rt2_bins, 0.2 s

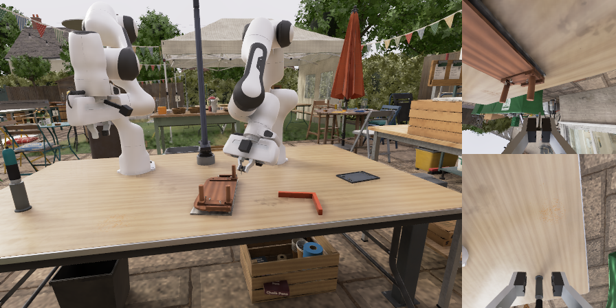R 520 -329 271, 0 0 -100, 96 -28 0, 30. L 539 108 131, 42 -47 -78, 69 72 -6, 6. Camera 1301 -38 380, -96 13 -25, 14 99 -3

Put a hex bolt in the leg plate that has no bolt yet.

0 128 128 128 128 128 128 158 133 110 115 126 126 128 255
